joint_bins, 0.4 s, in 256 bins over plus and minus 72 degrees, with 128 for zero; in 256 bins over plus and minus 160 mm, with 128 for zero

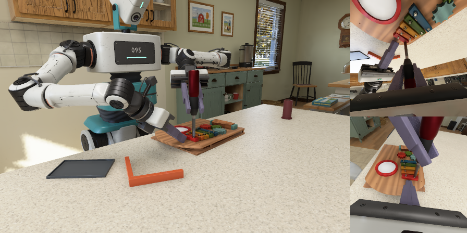R joints 59 42 -61 82 -70 66 -64, 526 -86 40, 2 77 -64, 100 -2 1, 0. L joints 84 27 -88 110 -141 57 -119, 559 -57 138, 66 -48 -58, 59 81 0, 29. Torso joints 249. Base. Camera 1026 -543 283, -73 63 -25, 66 75 -2

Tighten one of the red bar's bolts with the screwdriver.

128 128 128 128 128 128 128 8 130 128 129 129 130 129 128 0 128 128 128 128
